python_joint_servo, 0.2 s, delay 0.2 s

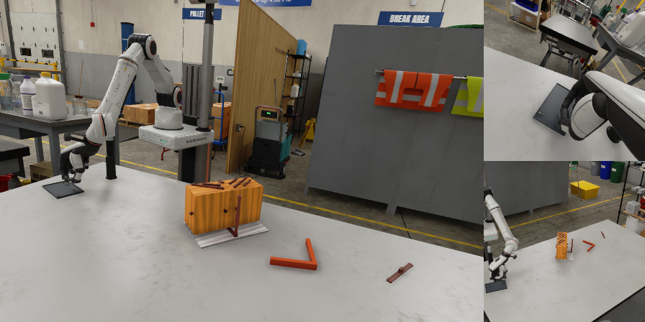R joints -24 45 97 149 -65 -11, 651 95 34, 20 1 -98, 2 -100 0, 0, tips 24 57 154, 27 74 156, 9 62 97, -14 58 86, -30 57 78. Torso joints 534. Base. Camera 1133 1188 503, -81 -51 -30, -55 83 10
arm.servo_j([-0.413, 0.786, 1.694, 2.601, -1.129, -0.197])
arm.gripper.move(0.000)
arm.move_thumb(0.024, 0.057, 0.154)
arm.move_index(0.027, 0.074, 0.156)
arm.move_middle(0.009, 0.062, 0.097)
arm.move_ring(-0.014, 0.058, 0.086)
arm.move_little(-0.030, 0.057, 0.078)
torso.move(0.534)
base.move(0.000, 0.000, 0.000)

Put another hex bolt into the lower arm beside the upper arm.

arm.servo_j([-0.362, 0.835, 1.682, 2.554, -1.089, -0.119])
arm.move_thumb(0.025, 0.060, 0.153)
arm.move_index(0.027, 0.071, 0.155)
arm.move_ring(-0.014, 0.059, 0.086)
